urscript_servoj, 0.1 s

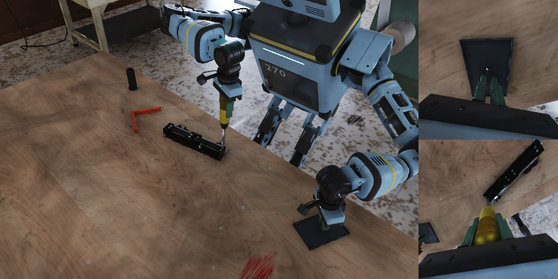R joints 136 19 -92 103 -75 89 105, 449 -29 225, 1 0 -100, -37 -93 -1, 35. L joints 81 60 -56 99 71 -100 171, 479 405 29, -11 9 -99, -66 -75 1, 10. Torso joints 370. Base. Camera 1111 494 879, -54 -49 -68, -67 74 1
servoj([2.3687, 0.3300, -1.6136, 1.7935, -1.3126, 1.5572, 1.8317]) # right
rq_move(175) # right
servoj([1.4064, 1.0467, -0.9729, 1.7204, 1.2328, -1.7418, 2.9879]) # left
rq_move(232) # left
set_torso([0.370])
set_base([0.000, 0.000, 0.0000])

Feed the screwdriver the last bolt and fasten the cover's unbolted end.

servoj([2.3679, 0.3273, -1.6150, 1.7823, -1.3106, 1.5629, 1.8231]) # right
rq_move(197) # right
set_base([0.000, 0.000, -0.0001])
